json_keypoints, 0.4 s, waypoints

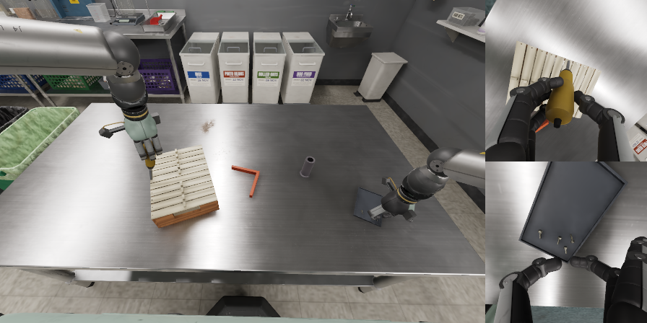R 454 -502 27, 0 1 -100, 12 -99 -1, 11, tips 0 -15 128, 23 100 132, 0 13 131, -23 99 133. L 565 314 257, 7 18 -98, 81 56 16, 30, tips 0 19 144, 23 -13 144, 0 -29 146, -23 -14 145. Base. Camera 134 -1 694, 66 1 -75, 2 -100 0
{"right": {"points": [454.5, -502.9, 147.4, 452.3, -486.9, 27.5, 456.1, -517.5, 27.3], "thumb": [0.0, -15.2, 128.4], "index": [23.0, 99.7, 131.8], "middle": [0.0, 13.4, 130.7], "ring": [-23.0, 98.6, 132.7]}, "left": {"points": [556.0, 292.0, 374.8, 585.0, 327.7, 261.1, 544.4, 299.5, 253.0], "thumb": [0.0, 19.0, 143.6], "index": [23.0, -13.0, 144.1], "middle": [0.0, -28.7, 146.1], "ring": [-23.0, -14.2, 144.9]}, "base": [0.0, 0.0, 0.000]}

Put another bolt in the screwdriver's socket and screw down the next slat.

{"right": {"points": [454.4, -502.2, 147.4, 452.2, -486.1, 27.5, 456.1, -517.1, 27.3], "thumb": [0.0, -15.3, 128.5], "index": [23.0, 103.7, 127.8], "middle": [0.0, 13.5, 130.6], "ring": [-23.0, 101.8, 129.5]}, "left": {"points": [570.6, 378.3, 383.6, 587.8, 377.5, 263.5, 559.1, 357.0, 264.7], "thumb": [0.0, -8.2, 129.9], "index": [23.0, -6.6, 142.0], "middle": [0.0, 2.9, 133.7], "ring": [-23.0, -6.5, 141.5]}}
